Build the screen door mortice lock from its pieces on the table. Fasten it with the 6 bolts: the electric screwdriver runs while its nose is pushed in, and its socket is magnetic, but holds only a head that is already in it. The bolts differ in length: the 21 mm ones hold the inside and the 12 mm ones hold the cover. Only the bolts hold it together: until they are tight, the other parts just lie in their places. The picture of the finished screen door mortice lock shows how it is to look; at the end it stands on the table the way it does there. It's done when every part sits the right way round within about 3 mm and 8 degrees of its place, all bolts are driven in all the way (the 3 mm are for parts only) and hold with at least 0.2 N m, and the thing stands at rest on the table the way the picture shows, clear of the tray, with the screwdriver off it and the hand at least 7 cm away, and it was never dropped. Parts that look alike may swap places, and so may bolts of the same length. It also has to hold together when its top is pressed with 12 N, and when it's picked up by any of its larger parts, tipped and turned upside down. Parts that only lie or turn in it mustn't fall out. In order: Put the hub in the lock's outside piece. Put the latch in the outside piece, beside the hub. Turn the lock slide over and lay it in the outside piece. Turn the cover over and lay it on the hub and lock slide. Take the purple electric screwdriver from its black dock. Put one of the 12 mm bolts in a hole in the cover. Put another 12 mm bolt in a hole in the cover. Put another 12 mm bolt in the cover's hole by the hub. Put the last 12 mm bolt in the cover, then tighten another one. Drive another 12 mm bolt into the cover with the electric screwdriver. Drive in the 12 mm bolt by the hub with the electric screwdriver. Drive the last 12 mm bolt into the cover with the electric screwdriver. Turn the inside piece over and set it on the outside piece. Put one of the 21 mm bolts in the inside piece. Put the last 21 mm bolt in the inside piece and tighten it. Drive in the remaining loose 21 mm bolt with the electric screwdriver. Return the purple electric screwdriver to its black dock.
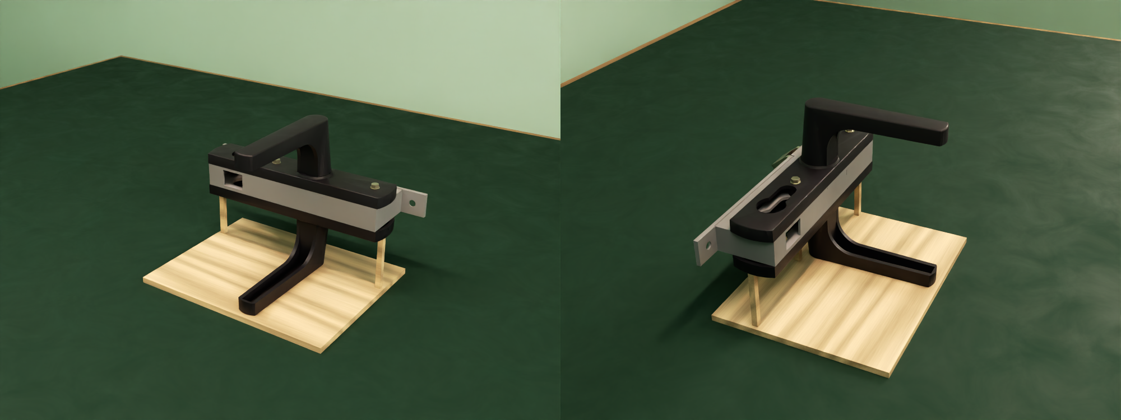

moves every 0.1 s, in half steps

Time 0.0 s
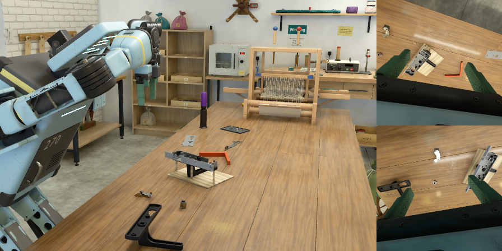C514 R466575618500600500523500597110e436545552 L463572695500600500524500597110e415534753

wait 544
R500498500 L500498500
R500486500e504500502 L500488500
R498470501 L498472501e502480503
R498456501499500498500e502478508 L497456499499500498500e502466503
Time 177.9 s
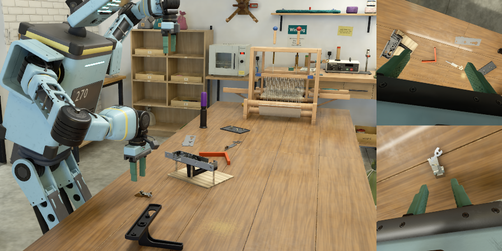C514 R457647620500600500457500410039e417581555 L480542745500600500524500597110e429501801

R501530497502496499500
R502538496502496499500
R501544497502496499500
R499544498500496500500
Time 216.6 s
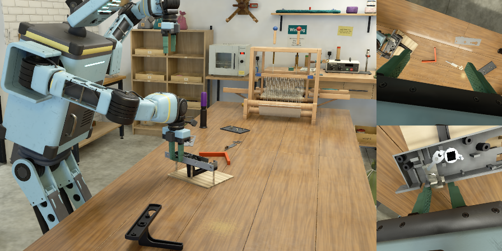C514 R491642660501600500575499433034e448576596 L480542745500600500524500597110e429501801

R500474496
R497464490
R494454478
R489448462
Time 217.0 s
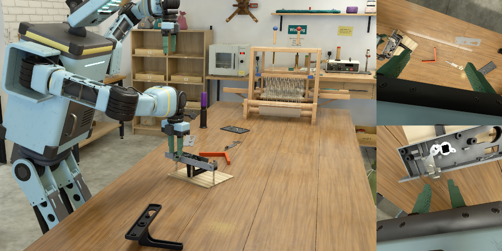C514 R490634657501600500575499433034e448572593 L480542745500600500524500597110e429501801

R482450443
R478454424
R473460411501502502500
R471464405
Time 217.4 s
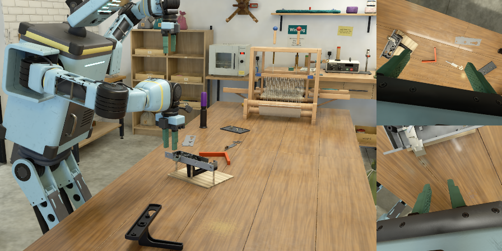C514 R485624640501600501574500433034e443567578 L480542745500600500524500597110e429501801

R470466404
R470466404
R470464404498502501500
R468464403
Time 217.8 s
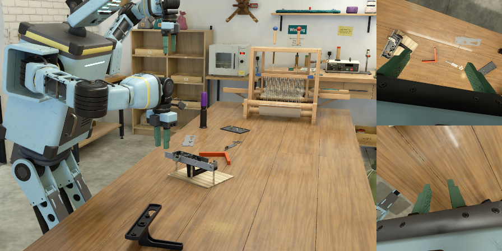C514 R478616619501600500574499432034e431562561 L480542745500600500524500597110e429501801

R469464405
R469464405
R470464404
R472464403499502503500e429474451
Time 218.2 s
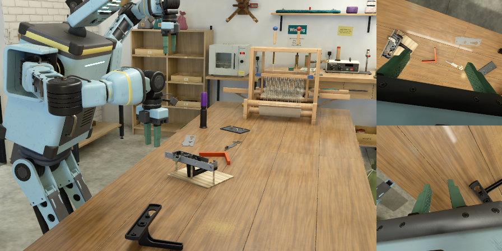C514 R471609599501600500573500432034e416558547 L480542745500600500524500597110e429501801

R472466403
R470466404
R473470416
R479474429500502500500
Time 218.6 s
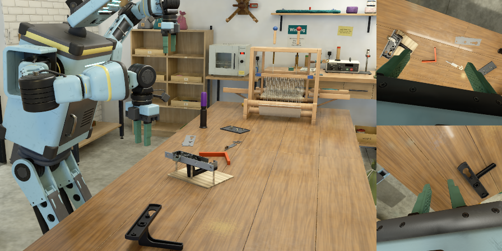C514 R465602579500600500573500432034e401554540 L480542745500600500524500597110e429501801

R486482450
R490488468
R494494482
R497496490
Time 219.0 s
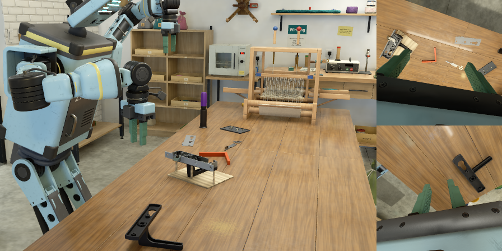C514 R463599573500600501572500431034e395553538 L480542745500600500524500597110e429501801

hold
hold
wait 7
B501501500
B503505500
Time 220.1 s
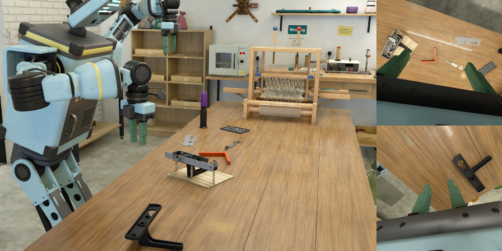C514 R464599573500600500572500431034e395553538 L480542745500600500524500597110e430501801

B507512500
R504500502 B511519500
B514525500
B516530500
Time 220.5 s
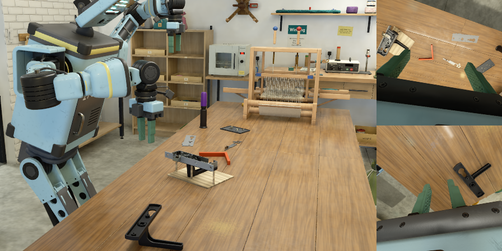C514 R471599580500600500572500431034e401553544 L487542752500600500524500597110e435501807

B518533500
B519534500
B519533500
B518532500
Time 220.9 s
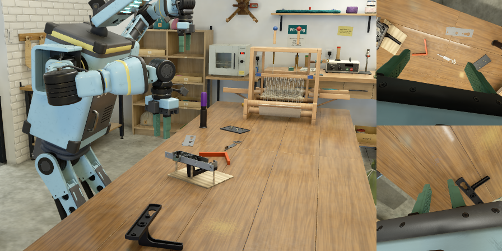C514 R482599593500600500572500431034e412553556 L499543765500600500524500597110e446501819

B516528500
B513522500
B509516500
B505509499
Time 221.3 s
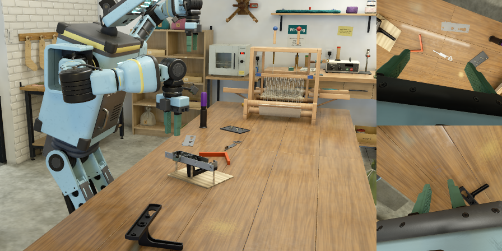C514 R489599600500600500572500431034e420553565 L506543772499600500524500597110e454501828

hold
hold
hold
hold
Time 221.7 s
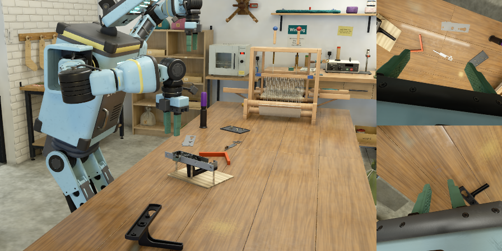C514 R489599600500600500572500431034e420553565 L505542772500600500524500597110e455501828

hold
hold
hold
hold
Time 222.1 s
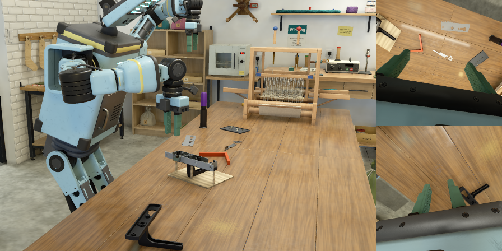C514 R489599600500600500572500431034e421553565 L506542772500600500524500597110e455501828

hold
R500500500
hold
R500500500
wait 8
L502500503500498500500
L507500512499494498500
L516502523495488496500
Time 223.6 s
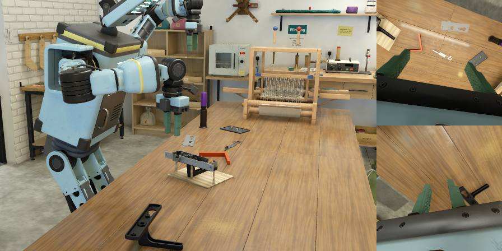C514 R489599600500600500572500431034e421553565 L506542773500600500522500598110e455502829

L524502537492482495500
L530506550491476493500
L534510561490470492500e484538533
L539516572488464491500
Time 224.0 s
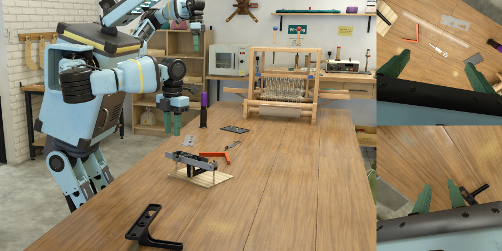C514 R489599600500600500572500431034e421553565 L513544783505600494505506600110e453509835

L542524582486460492500e483556538
L543538588487458494500
L543550591486456497500
L543566591486454499500e495582531
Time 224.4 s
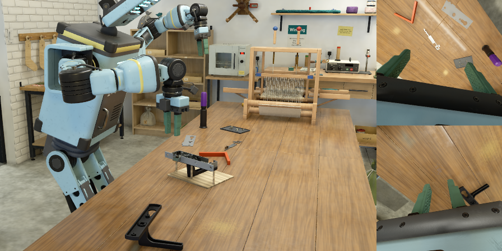C514 R489599600500600500572500431034e420553565 L522551801513598486475517595110e450523843

L542582587485452502500
L543596577486454504500e507594519
L543610565488456507500
L543622549490458511500e524600502
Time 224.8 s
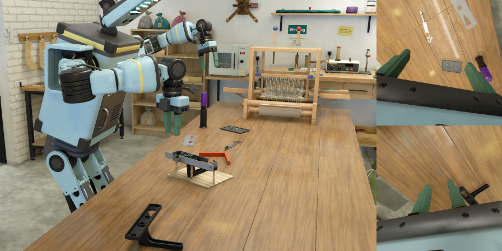C514 R489599600500600500572500431034e421553565 L531571818515597480444525579110e452543847

Re500500500 L542630528491462512500e533602492
L542634508492466514500
L545624485497470514500
L542634465501476518500e552584462
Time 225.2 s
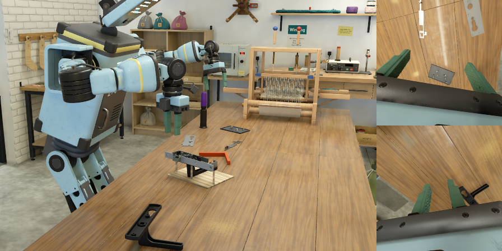C514 R489599600500600500572500431034e421553565 L540600820510597477423522560110e460565843

L544618453504480514500
L542606442507484512500
L539594433509488511500e555554444
L538580426510492508500
